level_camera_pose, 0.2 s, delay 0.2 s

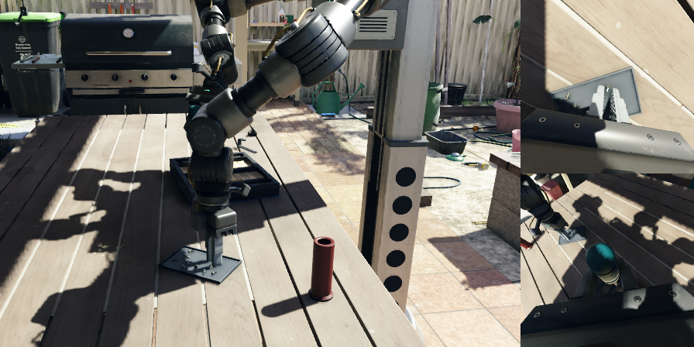R -164 338 1276, -31 64 -70, -91 0 41, 36. L -89 528 933, 0 100 0, 55 0 -84, 13. Base. Camera 543, 1 34 94, 100 -2 0
R459585569469564430409500541036 L478632483500600500555500416013 B500500500

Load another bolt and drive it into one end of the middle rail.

R459585569469564430409500541000 L478633483500600500555500416007
